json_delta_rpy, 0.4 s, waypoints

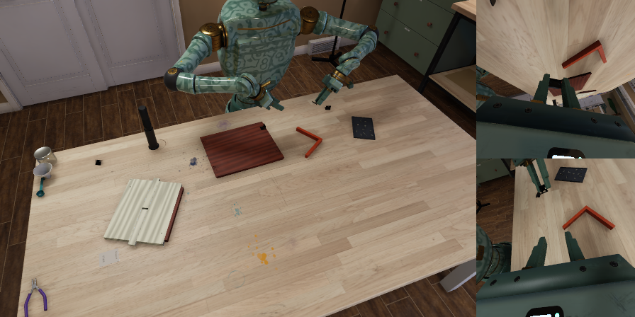R 480 -54 163, 0 74 -67, 100 1 0, 36. L 461 160 113, 11 -61 -78, 89 -29 35, 24. Base. Camera 1460 -558 1030, -64 20 -74, 32 95 -1

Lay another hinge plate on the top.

{"right": {"position": {"x": 0.5, "y": 16.0, "z": -14.5}}, "left": {"position": {"x": 12.5, "y": -91.9, "z": 6.1}, "rotation": {"roll": -6.8, "pitch": 14.3, "yaw": 8.9}, "grip": 0.00}, "base": {"forward": -0.1, "left": 0.2, "turn_left": 0.0}}
